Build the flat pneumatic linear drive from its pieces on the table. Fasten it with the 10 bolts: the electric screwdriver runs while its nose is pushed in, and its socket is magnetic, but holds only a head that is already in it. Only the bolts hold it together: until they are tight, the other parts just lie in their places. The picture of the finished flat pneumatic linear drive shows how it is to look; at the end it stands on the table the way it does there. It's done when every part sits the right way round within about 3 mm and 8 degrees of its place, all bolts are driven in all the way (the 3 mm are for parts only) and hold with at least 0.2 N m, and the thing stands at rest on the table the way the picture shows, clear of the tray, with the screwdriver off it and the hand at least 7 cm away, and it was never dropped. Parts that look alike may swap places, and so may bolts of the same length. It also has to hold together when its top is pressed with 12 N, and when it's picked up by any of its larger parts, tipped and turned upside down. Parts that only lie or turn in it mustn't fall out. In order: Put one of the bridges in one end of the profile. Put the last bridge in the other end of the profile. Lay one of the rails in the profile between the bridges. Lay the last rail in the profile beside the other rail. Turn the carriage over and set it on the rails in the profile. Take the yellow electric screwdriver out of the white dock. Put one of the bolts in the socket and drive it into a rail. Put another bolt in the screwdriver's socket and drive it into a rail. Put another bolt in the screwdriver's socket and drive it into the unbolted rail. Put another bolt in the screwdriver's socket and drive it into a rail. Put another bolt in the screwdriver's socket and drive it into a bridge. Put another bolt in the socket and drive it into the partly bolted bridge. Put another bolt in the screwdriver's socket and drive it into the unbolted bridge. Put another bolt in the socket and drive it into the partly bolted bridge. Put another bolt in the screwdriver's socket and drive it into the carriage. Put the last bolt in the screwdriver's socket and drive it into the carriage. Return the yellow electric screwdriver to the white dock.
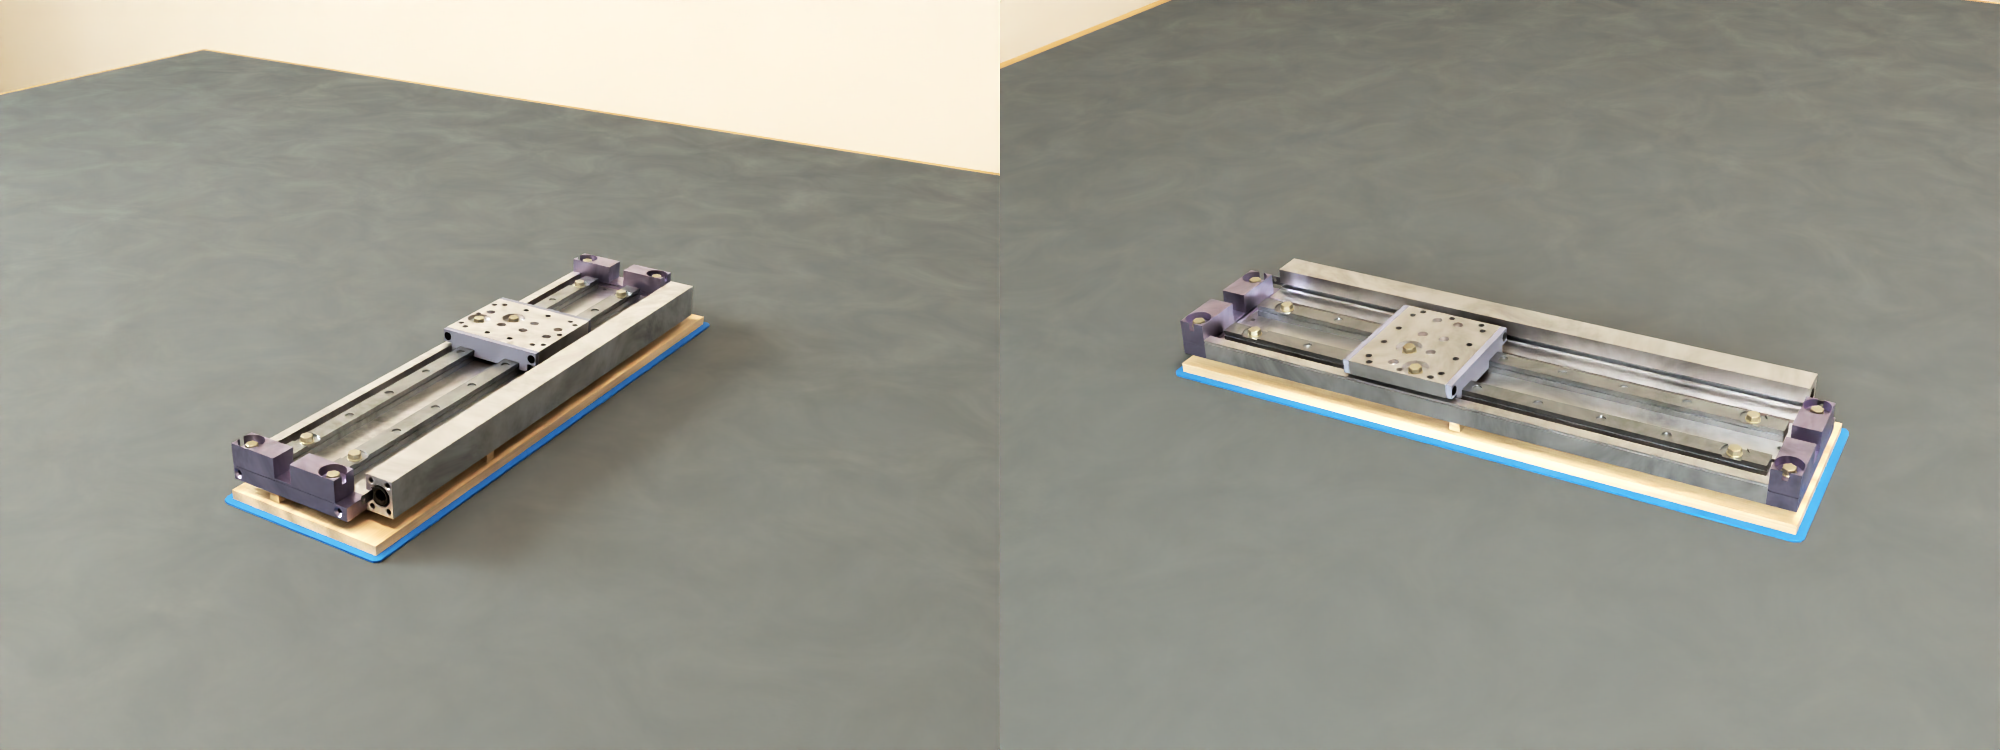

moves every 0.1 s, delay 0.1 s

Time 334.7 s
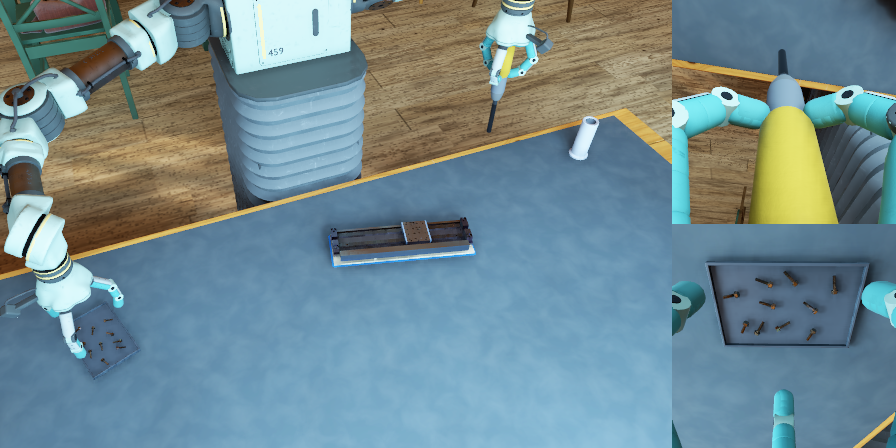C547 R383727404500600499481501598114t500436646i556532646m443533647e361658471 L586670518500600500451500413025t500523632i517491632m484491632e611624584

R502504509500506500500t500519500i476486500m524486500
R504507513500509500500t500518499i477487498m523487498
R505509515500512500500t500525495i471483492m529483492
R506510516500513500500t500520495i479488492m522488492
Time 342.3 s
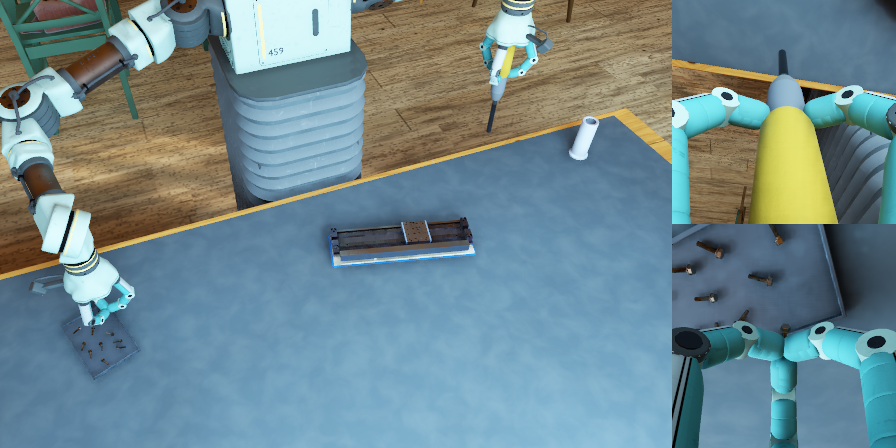C547 R388738417500600500521500598000t500492633i506504633m492505630e355662478 L586670518500600500451500413025t500523632i517491632m484491632e611624584

R502493502500497500500 L481506478498508507500
R507489502499492498500 L474509469498511510500
R516487504499484495500 L468511461497513512500
R526488505499474492500 L465512457496514513500
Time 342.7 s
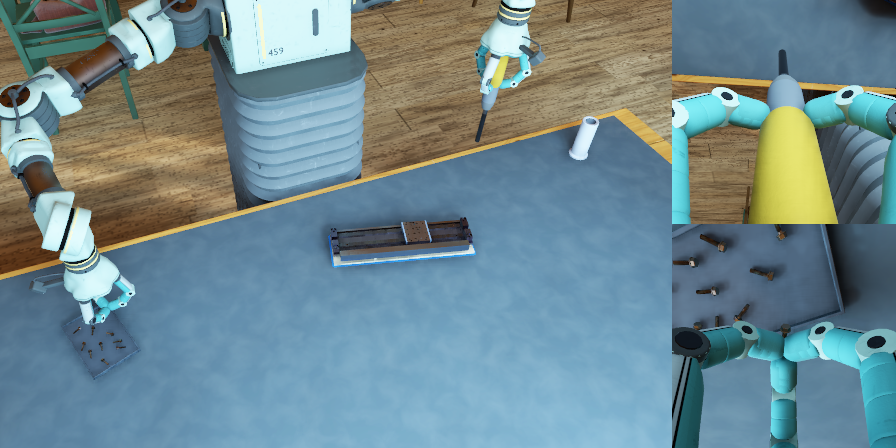C547 R388736417501600500517500599000t500492633i506504633m492505630e355662478 L580673511492600499444495418025t500523632i517491632m484491632e611623577

R536491507498463489500 L463512456495515513500
R543494508496456486500 L463512456494515514500
R547497510494452485500 L463512456494514514500
R548498510492451485500 L463513456493514514500m517509488e491511456
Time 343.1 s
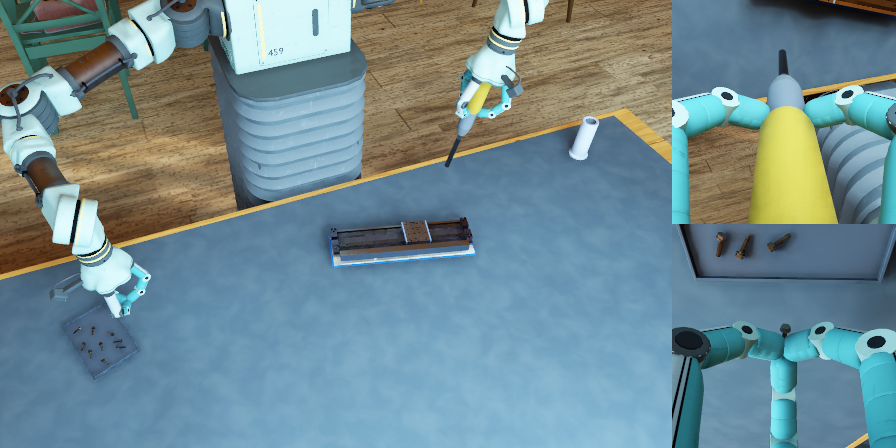C547 R401733419513599500476503597000t500492633i506504633m492505630e355661478 L567678495476597498431481430025t500523632i517491632m484491632e609624561

R549498510489451484500 L462514457493514514500
R549498509487452484500 L461514457492514514500
R549498510485453483500 L461515458491514514500
R549499511483454483500 L462515458490513513500
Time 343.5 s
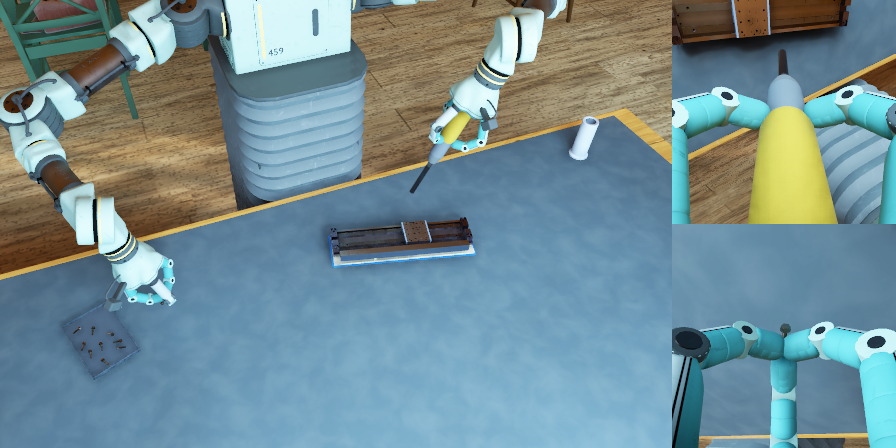C547 R419733422531595502427523564000t500492633i506504633m492505630e357664476 L552683479459591497425464445025t500523632i517491632m484491632e606629545

R548499511481455483500 L463515458490513513500
R549499511478456483500 L464514457489512513500i479514481
R550499509476457483500 L464513457489512513500
R550499509474458483500i497494496 L465513457488512513500
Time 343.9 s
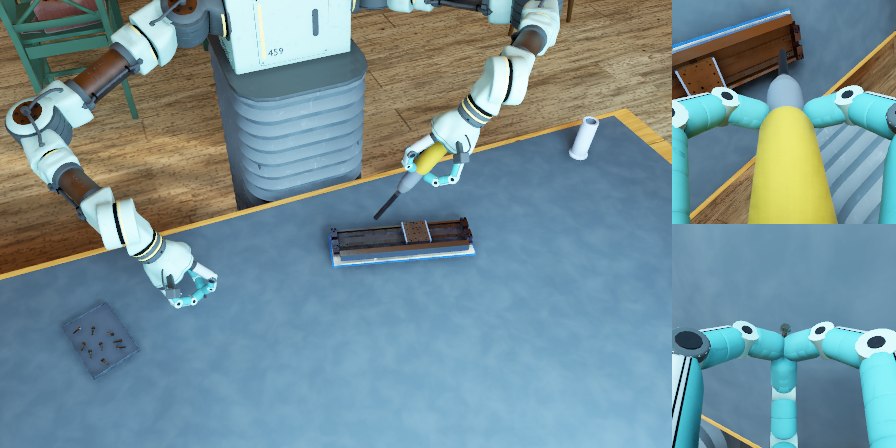C547 R438732426549587504413549507000t500492633i506504633m492505630e361668474 L538689463444583495424446463024t500523632i517491632m484491632e600638531

R551499508473459482500 L465513457488511513500
R551500509471461482500 L464515459488510513500
R549500508470463482500 L462518464489509511500
R545501508470467483500 L461522471491507509500
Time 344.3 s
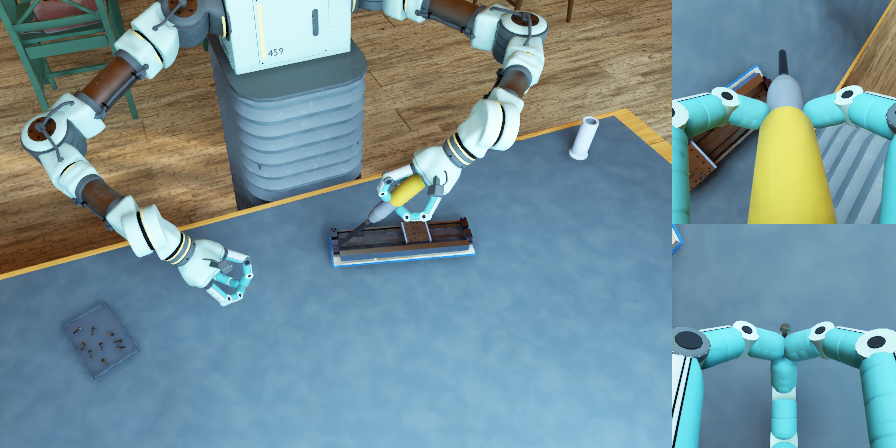C547 R457733428564576506437557448000t500492633i506504633m492505630e367675472 L524695446430571493431430482024t500523632i517491632m484491632e590649517

R538504507474473486500 L462524480494504505500
R529507506480480489500 L467523489496502503500
R517508505488488493500 L476517496
R508505504494494496500 L486510499
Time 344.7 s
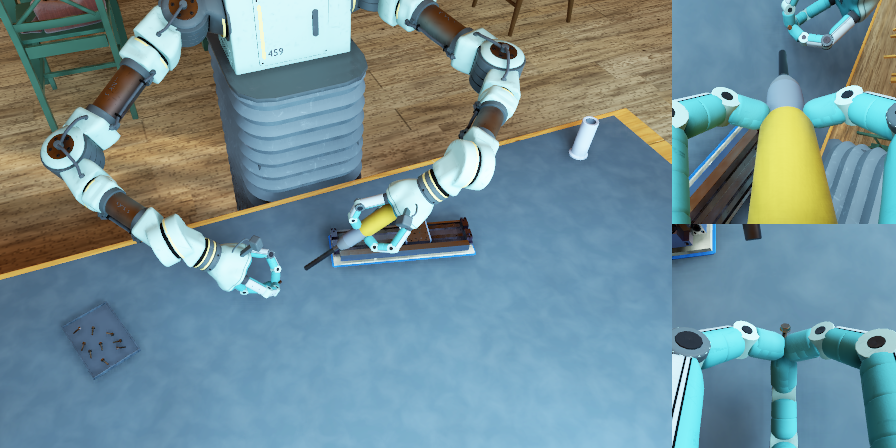C547 R471734430575566508472542414000t500492633i506504633m492505630e373683470 L510703437424565493436424492024t500523632i517491632m484491632e579659508

R503502503497498499500
hold
Lm516510488
hold
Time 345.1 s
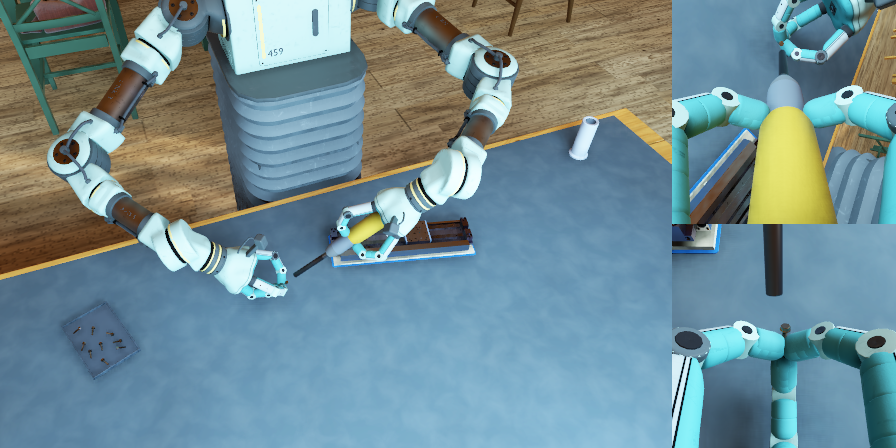C547 R473736431576564508478538410000t500492633i506504633m492505630e375685471 L506706437424564493436423493024t500523632i517491632m484491632e577661507

hold
L500498502
hold
hold
Lt500485490
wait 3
